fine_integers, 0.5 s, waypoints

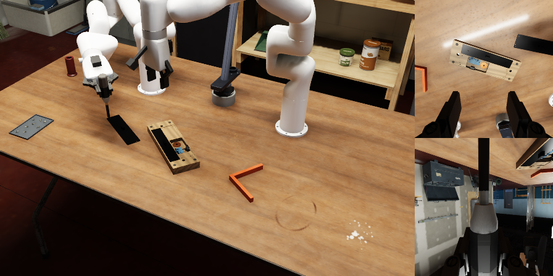R 436 -264 207, 59 75 -32, -78 62 3, 30. L 439 -22 314, 0 0 -100, -32 -95 0, 60. Camera 1548 772 1049, -71 -39 -58, -48 88 0
43647,-26380,20684,-8272,17593,6293,2974,43900,-2193,31381,-30987,5166,-8,6044

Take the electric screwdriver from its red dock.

42572,-14141,21691,-9199,16138,7400,9,42941,-10938,31186,-30396,8062,-29,6044
